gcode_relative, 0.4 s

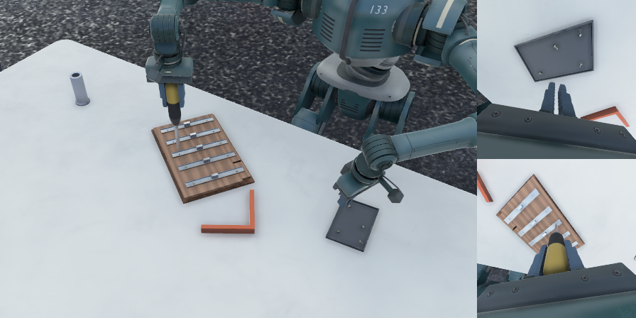R 515 -310 961, -1 0 -100, 50 -87 0, 33. L 468 174 827, -10 -24 -97, 92 -39 0, 8. Base. Camera 1266 363 1692, -62 -39 -68, -54 84 1

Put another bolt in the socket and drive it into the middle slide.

T1 G91 G1 X0.0 Y0.0 Z0.0 A0.0 B0.0 C0.0 S0.3
T2 G91 G1 X6.1 Y31.6 Z-7.2 A9.9 B-2.3 C30.5 S9.3
